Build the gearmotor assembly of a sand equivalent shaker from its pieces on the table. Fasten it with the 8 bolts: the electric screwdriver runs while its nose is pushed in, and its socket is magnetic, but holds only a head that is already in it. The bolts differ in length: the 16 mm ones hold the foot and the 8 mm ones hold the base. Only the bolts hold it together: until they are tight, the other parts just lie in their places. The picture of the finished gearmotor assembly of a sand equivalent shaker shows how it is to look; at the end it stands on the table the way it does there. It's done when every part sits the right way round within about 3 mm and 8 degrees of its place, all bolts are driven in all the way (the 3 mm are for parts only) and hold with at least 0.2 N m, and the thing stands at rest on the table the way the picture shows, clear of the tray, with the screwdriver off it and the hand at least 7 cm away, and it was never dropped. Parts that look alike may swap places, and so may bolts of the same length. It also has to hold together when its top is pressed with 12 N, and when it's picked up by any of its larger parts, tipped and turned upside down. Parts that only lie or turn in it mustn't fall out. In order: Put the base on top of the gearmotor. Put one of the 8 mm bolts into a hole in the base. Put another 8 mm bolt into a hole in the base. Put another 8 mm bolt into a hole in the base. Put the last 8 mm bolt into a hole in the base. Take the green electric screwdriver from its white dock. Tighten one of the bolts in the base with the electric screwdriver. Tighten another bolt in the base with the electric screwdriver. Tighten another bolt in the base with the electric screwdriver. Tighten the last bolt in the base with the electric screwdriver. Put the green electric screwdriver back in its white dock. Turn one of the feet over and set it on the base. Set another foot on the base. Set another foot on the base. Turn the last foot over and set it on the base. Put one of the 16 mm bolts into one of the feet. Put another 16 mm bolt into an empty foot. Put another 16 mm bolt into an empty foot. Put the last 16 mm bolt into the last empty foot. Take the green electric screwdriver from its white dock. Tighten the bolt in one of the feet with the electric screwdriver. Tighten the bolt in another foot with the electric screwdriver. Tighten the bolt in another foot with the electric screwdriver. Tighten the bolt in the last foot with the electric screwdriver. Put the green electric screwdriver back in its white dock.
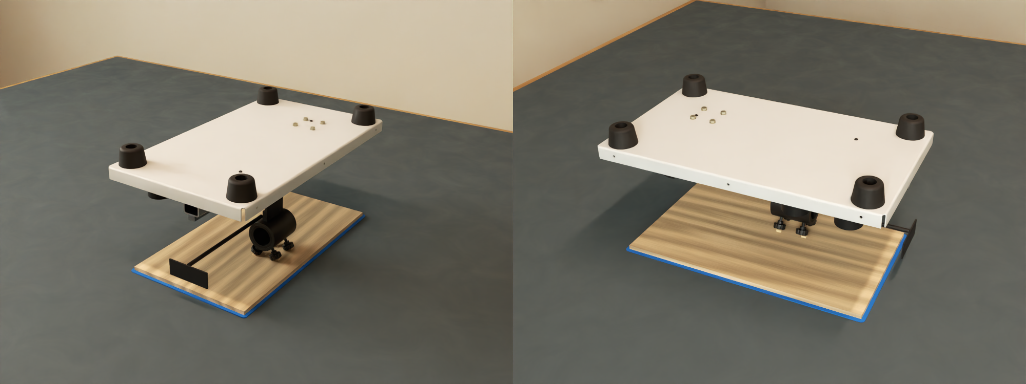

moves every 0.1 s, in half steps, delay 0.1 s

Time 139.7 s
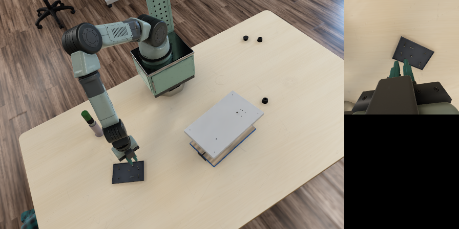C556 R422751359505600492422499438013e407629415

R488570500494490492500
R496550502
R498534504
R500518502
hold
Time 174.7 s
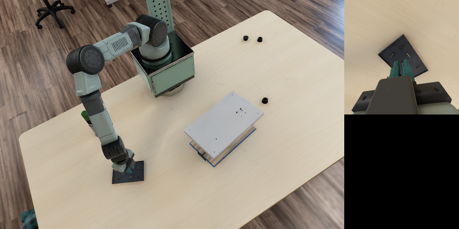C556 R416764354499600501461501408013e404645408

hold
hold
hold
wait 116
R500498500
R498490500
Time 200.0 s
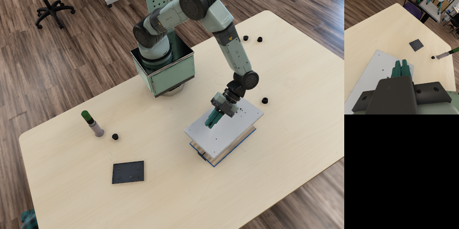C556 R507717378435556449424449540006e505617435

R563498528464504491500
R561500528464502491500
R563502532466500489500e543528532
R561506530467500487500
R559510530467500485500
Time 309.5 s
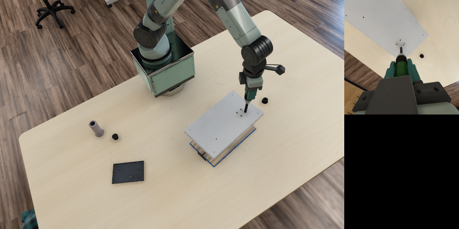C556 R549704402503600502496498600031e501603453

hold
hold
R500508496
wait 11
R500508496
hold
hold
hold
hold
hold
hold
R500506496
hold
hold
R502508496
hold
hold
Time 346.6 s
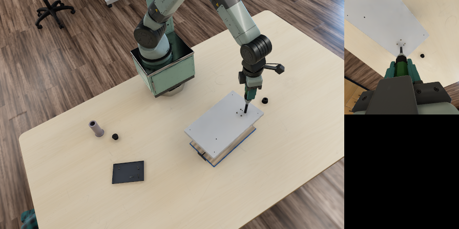C556 R548702401504600500496500600032e502603456

R471488477500502498500
R479500483
R492508494
hold
hold
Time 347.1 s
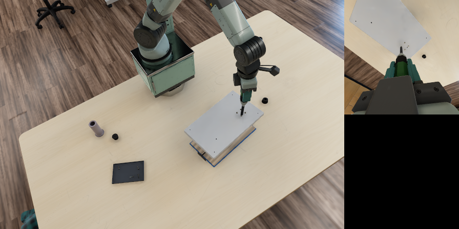C556 R544701398505600500497500600032e499601455

hold
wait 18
R500502500
R500508500
R500512500
R502512500
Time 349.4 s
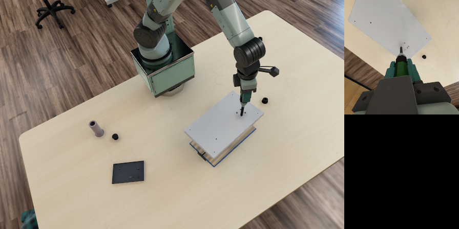C556 R544702398505600500497500600032e499601454

R502510500
R500510500
R500510500
hold
hold
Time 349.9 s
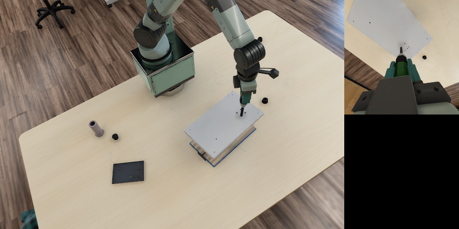C556 R544704398505600501497500600031e500602454

hold
R500508500
hold
hold
hold
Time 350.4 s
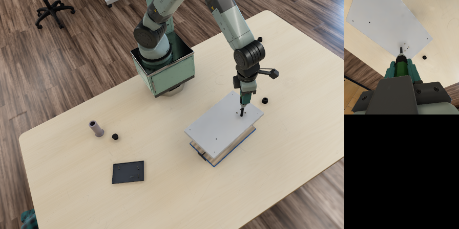C556 R544704398505600501497499600032e500602454

R500508502
hold
R500508500
R500508500
hold
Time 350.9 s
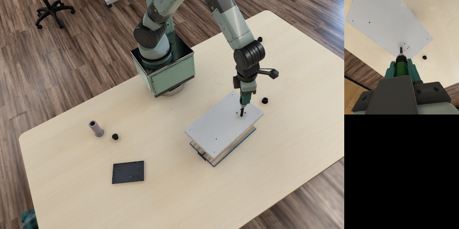C556 R544705398505600501497500600032e500602454

hold
R500508500
hold
R500508500
hold
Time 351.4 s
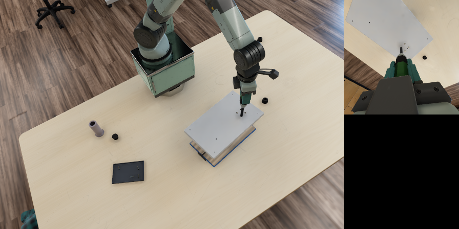C556 R544705398505600501497499600032e500603453

R500508502
hold
R500508500
R500510500
hold
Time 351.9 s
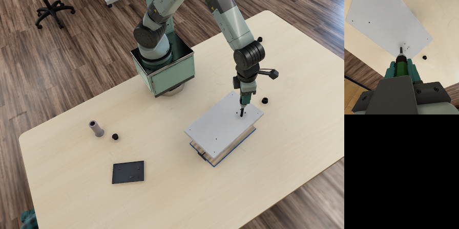C556 R544705398505600501497500600032e500603454

hold
hold
hold
hold
hold
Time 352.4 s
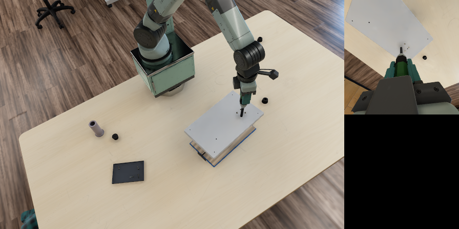C556 R544705398505600501497500600032e500603453

hold
hold
R500510500
hold
hold
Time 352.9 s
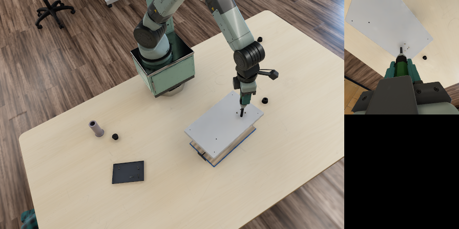C556 R544705398505600501497499600032e501603453

hold
hold
hold
hold
hold
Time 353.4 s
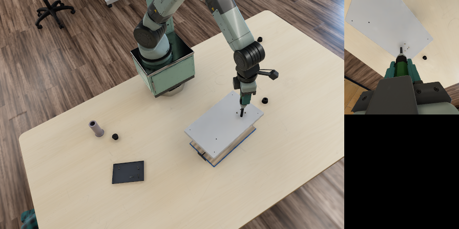C556 R544706398505600501497499600032e501603453

hold
hold
hold
hold
hold
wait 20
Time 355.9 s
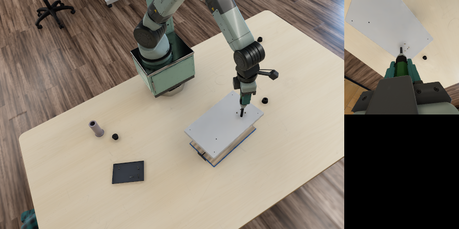C556 R544706398505600501497499600032e501603453

hold
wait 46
R500506502
R500498502
R500486500
R492468498
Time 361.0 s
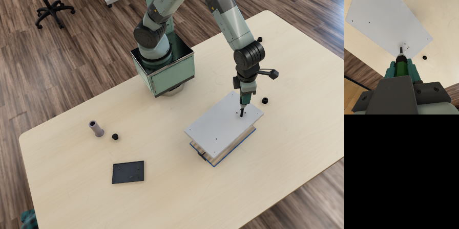C556 R544704398505600500497500600032e500602454

R480450493
R451442484
R425448477
R411458471
R403466468
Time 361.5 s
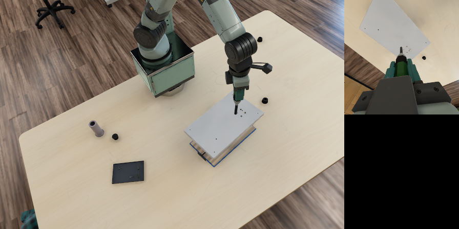C556 R534693395506600500497500600032e492597456

R399472470
R397476474
R395482476
R389486476
R393492484
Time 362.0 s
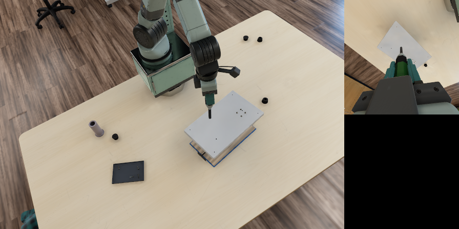C556 R506686387506600500497500600032e478591456

R389496488
R392496492
R392492496
R392490498
R394492500
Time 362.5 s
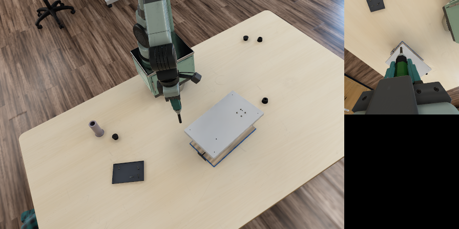C556 R476685384506600500497500600032e467588456

R392496504
R392500508
R392504512
R397506516
R397508516
